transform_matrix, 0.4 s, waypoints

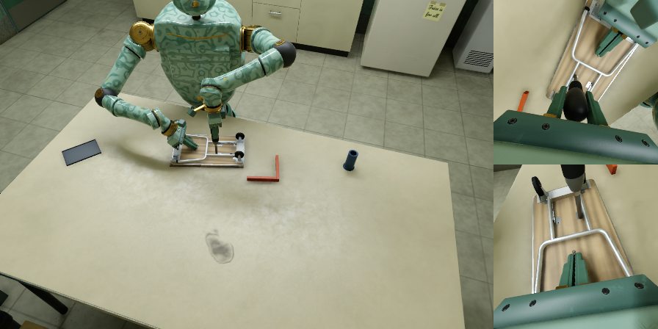R 469 -8 791, 1 67 -74, 100 -1 0, 2. L 497 90 908, 0 -2 -100, -97 -25 0, 34. Base. Camera 1473 246 1854, -65 -2 -76, -3 100 1
right matrix: 0.005 1.000 0.009 0.469 0.740 -0.009 0.673 -0.008 0.673 0.003 -0.740 0.791; gripper: 0.002
left matrix: 0.249 -0.969 0.004 0.497 -0.968 -0.249 -0.018 0.090 0.019 0.000 -1.000 0.908; gripper: 0.034
base: 0.000 0.000 0.000

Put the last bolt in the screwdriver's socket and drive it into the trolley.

right matrix: 0.008 1.000 0.004 0.469 0.744 -0.009 0.669 -0.008 0.669 -0.002 -0.744 0.787; gripper: 0.003
left matrix: 0.248 -0.969 0.004 0.497 -0.968 -0.248 -0.018 0.091 0.018 0.001 -1.000 0.913; gripper: 0.024
